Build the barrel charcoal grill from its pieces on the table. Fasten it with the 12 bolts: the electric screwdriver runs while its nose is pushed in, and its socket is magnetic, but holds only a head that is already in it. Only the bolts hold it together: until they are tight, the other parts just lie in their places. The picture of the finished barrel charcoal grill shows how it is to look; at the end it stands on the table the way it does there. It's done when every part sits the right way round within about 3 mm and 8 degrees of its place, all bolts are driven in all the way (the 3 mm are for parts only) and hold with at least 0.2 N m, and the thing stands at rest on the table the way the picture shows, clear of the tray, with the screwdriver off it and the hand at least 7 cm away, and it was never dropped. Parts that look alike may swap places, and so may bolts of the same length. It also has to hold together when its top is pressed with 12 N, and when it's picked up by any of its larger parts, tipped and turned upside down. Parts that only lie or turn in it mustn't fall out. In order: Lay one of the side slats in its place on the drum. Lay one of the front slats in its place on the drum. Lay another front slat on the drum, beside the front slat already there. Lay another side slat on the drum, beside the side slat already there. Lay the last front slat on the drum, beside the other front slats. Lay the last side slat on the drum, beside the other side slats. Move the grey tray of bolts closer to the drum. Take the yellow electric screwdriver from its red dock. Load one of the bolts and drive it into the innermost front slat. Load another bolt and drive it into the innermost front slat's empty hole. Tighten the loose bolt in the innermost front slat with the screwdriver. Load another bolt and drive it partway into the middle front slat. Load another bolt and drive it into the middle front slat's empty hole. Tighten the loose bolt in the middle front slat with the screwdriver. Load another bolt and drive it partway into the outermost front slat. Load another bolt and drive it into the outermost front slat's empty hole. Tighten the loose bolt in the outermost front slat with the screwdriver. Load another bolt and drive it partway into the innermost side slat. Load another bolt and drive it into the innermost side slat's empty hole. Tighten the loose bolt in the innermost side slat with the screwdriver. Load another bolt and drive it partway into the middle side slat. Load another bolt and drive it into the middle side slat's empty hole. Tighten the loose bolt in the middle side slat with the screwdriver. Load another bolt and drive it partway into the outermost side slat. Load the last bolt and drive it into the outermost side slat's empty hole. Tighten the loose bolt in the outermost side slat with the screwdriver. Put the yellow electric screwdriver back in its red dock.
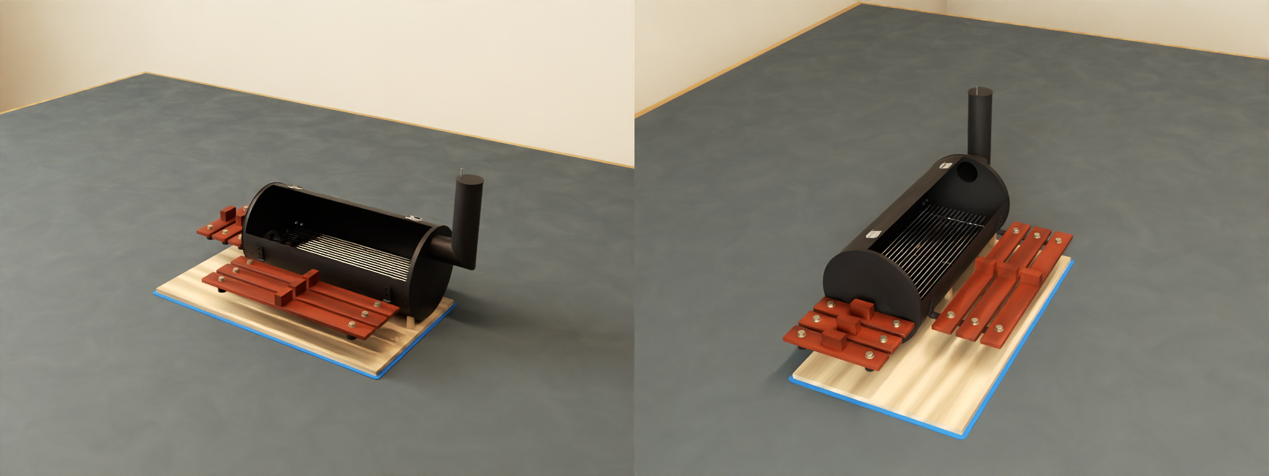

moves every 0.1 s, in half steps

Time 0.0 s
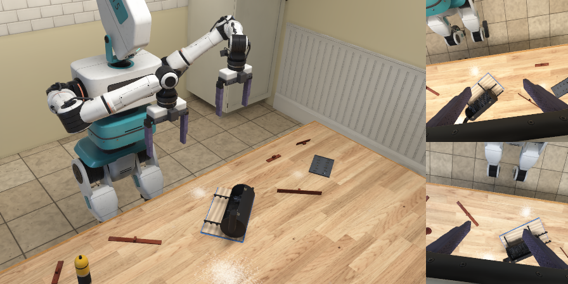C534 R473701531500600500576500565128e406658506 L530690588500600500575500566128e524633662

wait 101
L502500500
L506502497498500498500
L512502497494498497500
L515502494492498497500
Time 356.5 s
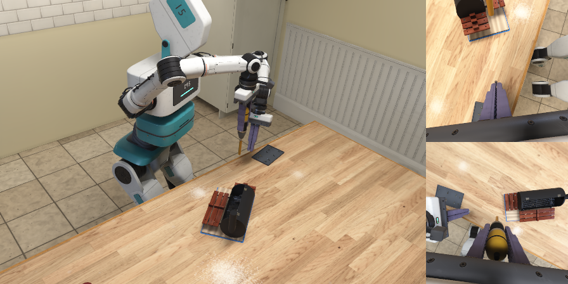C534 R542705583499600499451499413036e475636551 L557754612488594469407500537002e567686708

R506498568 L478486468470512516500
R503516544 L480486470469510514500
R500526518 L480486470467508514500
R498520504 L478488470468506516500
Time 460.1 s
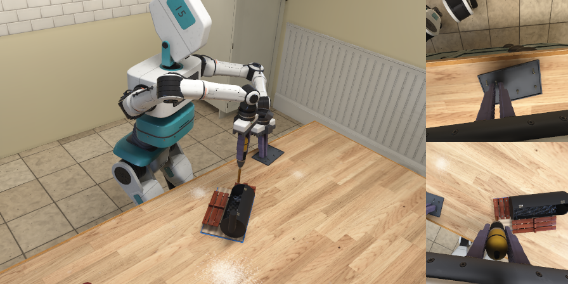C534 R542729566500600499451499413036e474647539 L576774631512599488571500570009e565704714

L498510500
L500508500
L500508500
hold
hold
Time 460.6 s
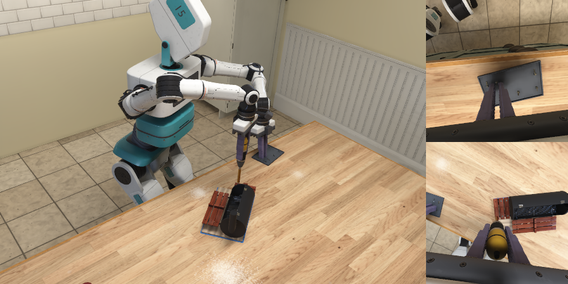C534 R542729566500600499451499413036e474647539 L576775631512599488571500570009e565705714

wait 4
R500500500
R498496500
R498496500
R502494498
R502496498
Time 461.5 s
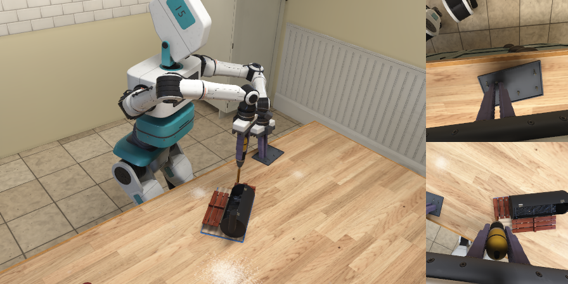C534 R542729566500600499451499413036e474647539 L576775631511599488571500570009e565705714

R502500500
hold
R500500502
hold
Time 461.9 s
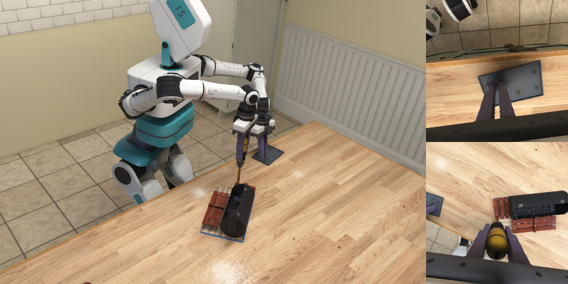C534 R542729566500600499451499413036e474647539 L576775631511599488571500570009e565705714

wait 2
L500506500500500500491
R502500498
R504504498
R504506498
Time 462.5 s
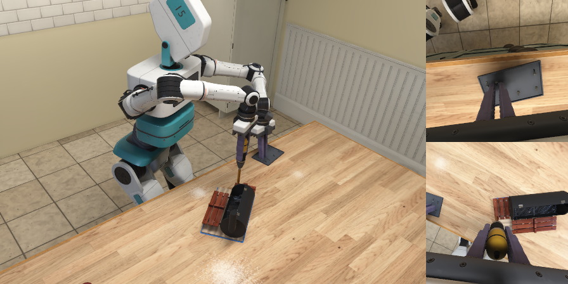C534 R542730565500600499451499413036e474647539 L576775631511599488571500570003e565705714

R502504500
R500502500
hold
hold
hold
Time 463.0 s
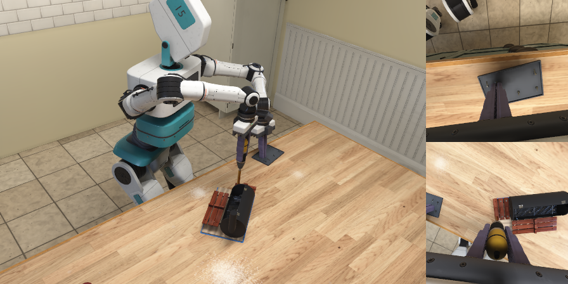C534 R542731565500600499451499413036e475647539 L576775631512599488571500570002e565705714

L500506500
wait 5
R500502502
R500502504
R498504504
R496504502
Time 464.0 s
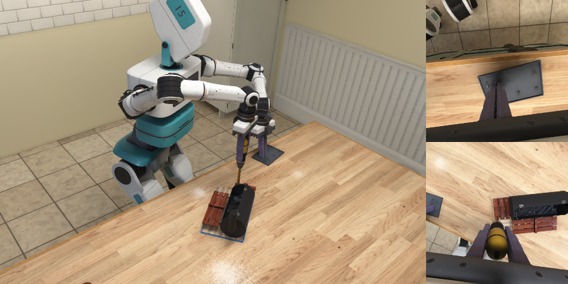C534 R542731566500600499451499413036e475647539 L576775631512599488571500570002e565705714

R498500498
R500500496
R502502496
R503502496
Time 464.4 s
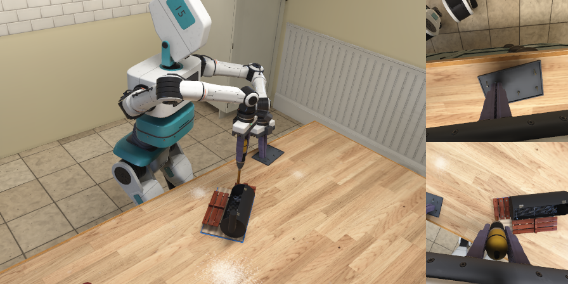C534 R542731565500600500451500413036e474648538 L576775631512599488571500570002e565705714

R506502499
hold
R504502503
R502502504
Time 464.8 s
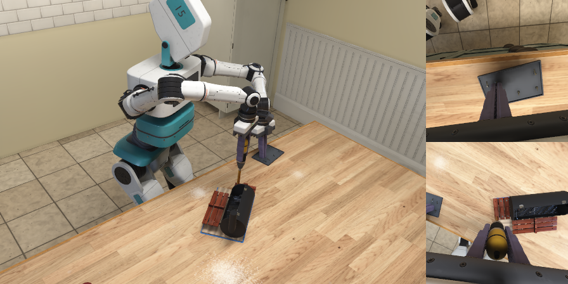C534 R542731566499600499452499413036e475648539 L576775631512599488571500570002e565705714

R498502504
R496502502
R496502498
R498500496
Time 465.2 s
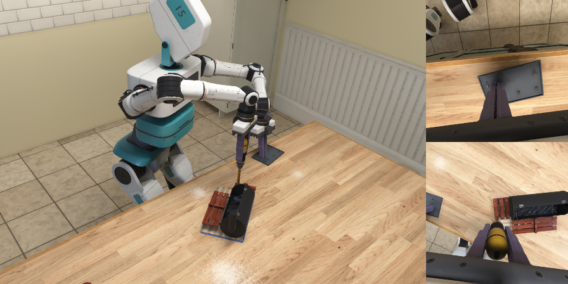C534 R542731566500600498452499413036e474647539 L576775631512599488571500570002e565705714

R502502496
R503502496
R508502497
R508500501
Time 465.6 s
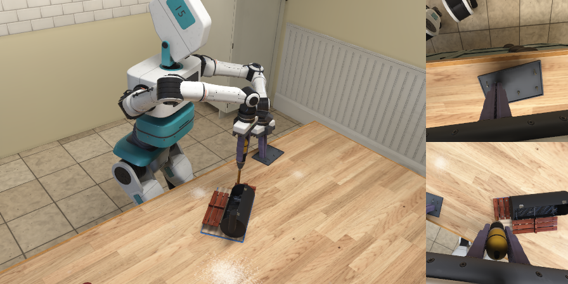C534 R542731565499600500451500413036e475648538 L576775631512599488571500570002e565705714

R506502503
R503502506
R498502504
R496500502
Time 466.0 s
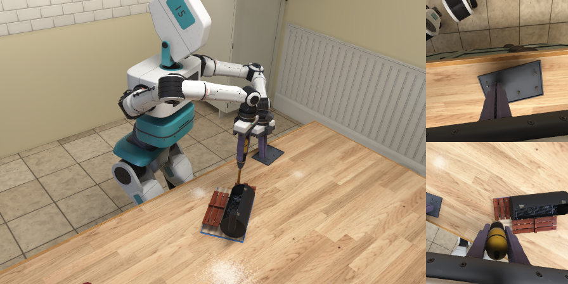C534 R542731566499600498451498413036e476647539 L576775631512599488571500570002e565705714

R500500498
R502498496
hold
hold
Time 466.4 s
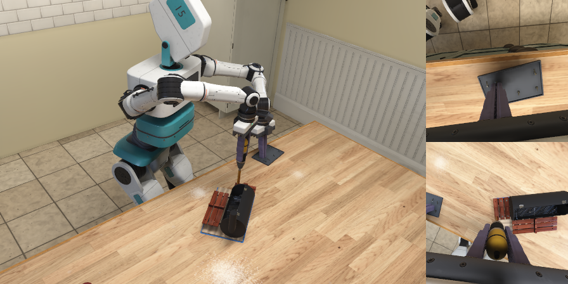C534 R542731566500600500451499413036e475648538 L576775631511599488571500570002e565705714

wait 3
R500500500
R502502500
R502506500
R500508502
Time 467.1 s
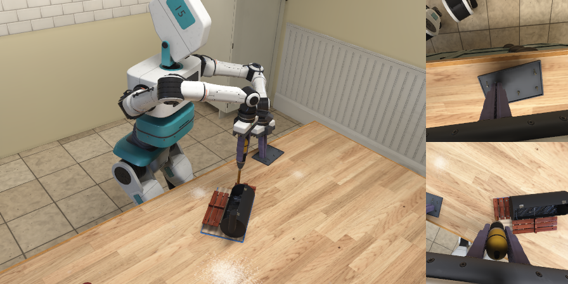C534 R542731566499600499451499413036e475648539 L576775631512599488571500570002e565705714

R500510502
hold
hold
hold
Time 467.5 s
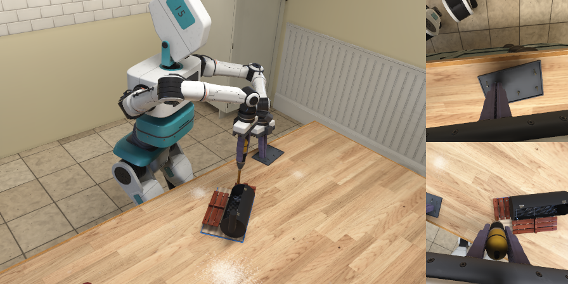C534 R542731566500600499451499413036e475648539 L576775631512599488571500570002e565705714

hold
hold
hold
hold
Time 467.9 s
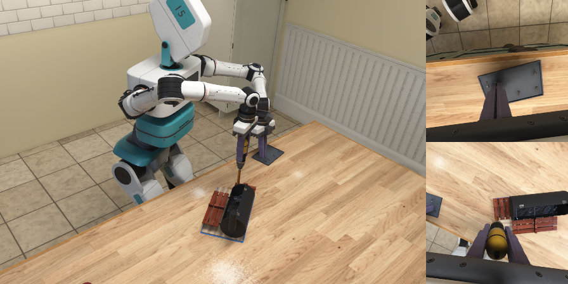C534 R542731566500600499451499413036e475648539 L576775631512599488571500570002e565705714

hold
R500506500
hold
hold
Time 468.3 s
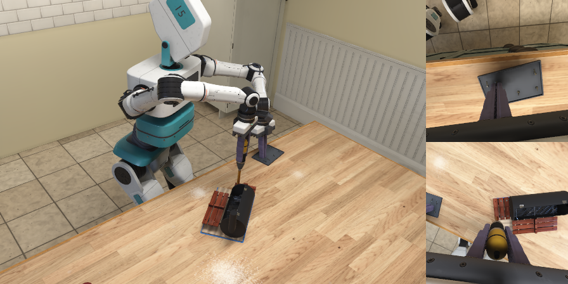C534 R542732566500600499451499413036e475648539 L576775631512599488571500570002e565705714

hold
hold
R500504500
R500498500
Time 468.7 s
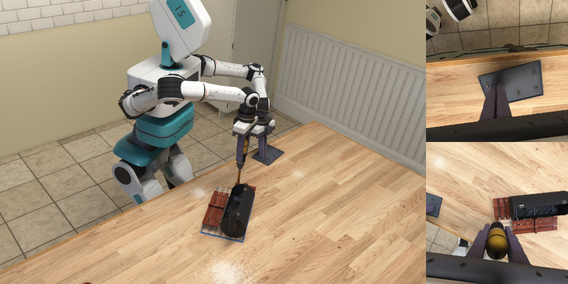C534 R542731566500600499451499413036e475648539 L576775631512599488571500570002e565705714

hold
R502500500
hold
hold
hold
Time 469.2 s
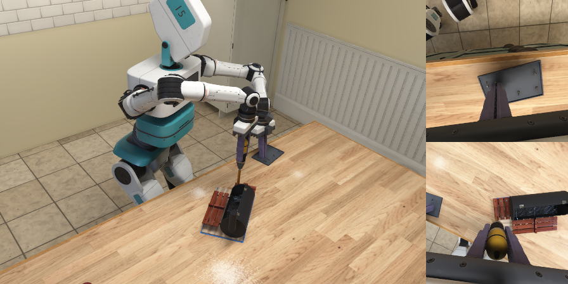C534 R542731566500600499451499413036e475648539 L576775631512599488571500570002e565705714

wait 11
L500504500
L500492498500498500500
R500500500 L500476496500494500500
L493466493502482504500
L487468490505472507500
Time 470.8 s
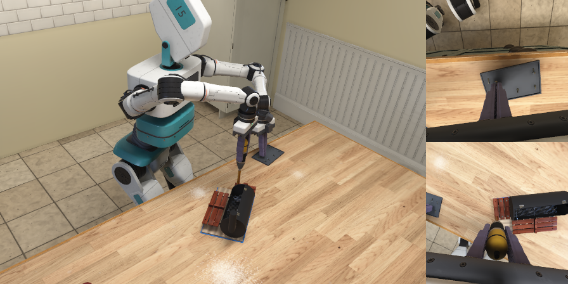C534 R542731566500600499451499413036e475648539 L575771630511599489567501575002e566703713

L484476486507466509500
L482484486507466511500
L480486486508466513500
L480486486508466513500
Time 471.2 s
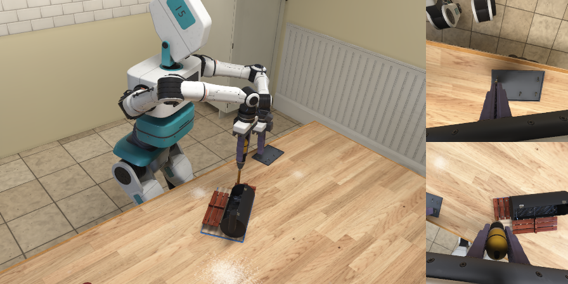C534 R542731566500600499451499413036e475648538 L572767628506600496548501588002e567702704

L480486486506468513500
L482486486504468516500
L482488484504466516500
L482488484504468516500
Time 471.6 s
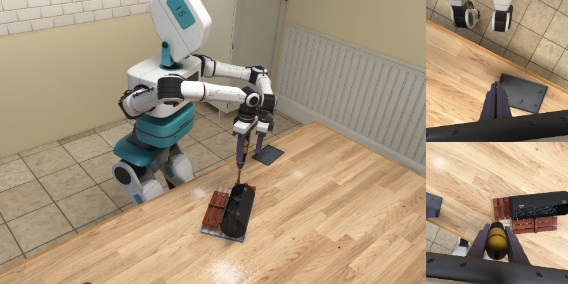C534 R542731566500600499451499413036e475648538 L568764624495600500524501597002e568702698

L482488484502468516500
L480488484500468518500
L480488482500468518500
R500498500 L482488482500468518500
